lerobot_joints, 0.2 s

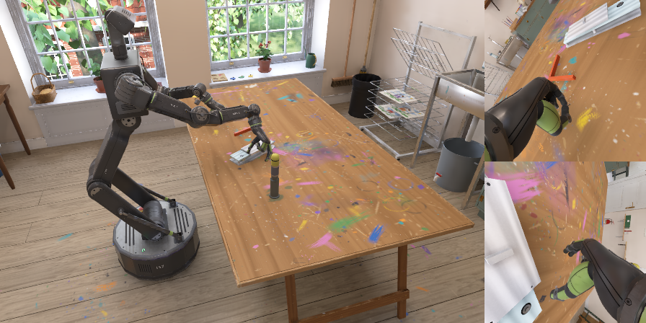R joints 57 5 -39 35 -4 -93 45, 588 -278 60, -48 -29 -83, 73 -65 -20, 86, tips 15 -4 124, 24 97 125, 7 98 125, -10 40 66, -21 39 59. L joints 21 29 -35 106 27 -69 10, 480 138 64, 3 5 -100, -88 48 0, 0, tips 18 -40 106, 19 -53 107, 7 -44 68, -10 -41 60, -21 -40 54. Torso joints 458. Base. Camera 151 -1672 980, 21 81 -55, 96 -27 -3
{"right_j1.pos": 56.8, "right_j2.pos": 5.2, "right_j3.pos": -38.6, "right_j4.pos": 34.7, "right_j5.pos": -3.6, "right_j6.pos": -92.6, "right_j7.pos": 44.9, "right_grip.pos": 90, "right_thumb_x.pos": 15.0, "right_thumb_y.pos": -3.7, "right_thumb_z.pos": 124.1, "right_index_x.pos": 23.9, "right_index_y.pos": 97.1, "right_index_z.pos": 125.2, "right_middle_x.pos": 6.5, "right_middle_y.pos": 97.9, "right_middle_z.pos": 125.4, "right_ring_x.pos": -9.8, "right_ring_y.pos": 40.3, "right_ring_z.pos": 66.1, "right_little_x.pos": -21.4, "right_little_y.pos": 39.1, "right_little_z.pos": 59.2, "left_j1.pos": 21.4, "left_j2.pos": 29.1, "left_j3.pos": -34.7, "left_j4.pos": 106.0, "left_j5.pos": 27.5, "left_j6.pos": -69.4, "left_j7.pos": 9.9, "left_grip.pos": 0, "left_thumb_x.pos": 17.7, "left_thumb_y.pos": -40.3, "left_thumb_z.pos": 105.6, "left_index_x.pos": 19.0, "left_index_y.pos": -53.3, "left_index_z.pos": 107.2, "left_middle_x.pos": 6.9, "left_middle_y.pos": -44.0, "left_middle_z.pos": 67.5, "left_ring_x.pos": -10.2, "left_ring_y.pos": -41.0, "left_ring_z.pos": 60.3, "left_little_x.pos": -21.0, "left_little_y.pos": -40.0, "left_little_z.pos": 54.2, "t1.pos": 458.1, "forward.pos": 0.0, "left.pos": 0.0, "turn_left.pos": 0.0}

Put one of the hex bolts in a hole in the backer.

{"right_j1.pos": 56.8, "right_j2.pos": 5.2, "right_j3.pos": -38.6, "right_j4.pos": 34.8, "right_j5.pos": -3.6, "right_j6.pos": -92.7, "right_j7.pos": 44.9, "right_grip.pos": 90, "right_thumb_x.pos": 15.0, "right_thumb_y.pos": -3.7, "right_thumb_z.pos": 124.1, "right_index_x.pos": 24.0, "right_index_y.pos": 97.1, "right_index_z.pos": 125.2, "right_middle_x.pos": 6.6, "right_middle_y.pos": 98.0, "right_middle_z.pos": 125.4, "right_ring_x.pos": -9.8, "right_ring_y.pos": 39.8, "right_ring_z.pos": 66.1, "right_little_x.pos": -21.4, "right_little_y.pos": 39.2, "right_little_z.pos": 58.7, "left_j1.pos": 26.7, "left_j2.pos": 25.3, "left_j3.pos": -42.5, "left_j4.pos": 104.2, "left_j5.pos": 23.9, "left_j6.pos": -69.4, "left_j7.pos": 2.1, "left_grip.pos": 0, "left_thumb_x.pos": 17.8, "left_thumb_y.pos": -41.3, "left_thumb_z.pos": 105.4, "left_index_x.pos": 19.1, "left_index_y.pos": -51.6, "left_index_z.pos": 106.3, "left_middle_x.pos": 6.8, "left_middle_y.pos": -44.1, "left_middle_z.pos": 66.9, "left_ring_x.pos": -10.3, "left_ring_y.pos": -41.0, "left_ring_z.pos": 60.5, "left_little_x.pos": -20.6, "left_little_y.pos": -40.0, "left_little_z.pos": 54.2, "t1.pos": 458.1, "forward.pos": 0.1, "left.pos": 0.2, "turn_left.pos": 0.0}
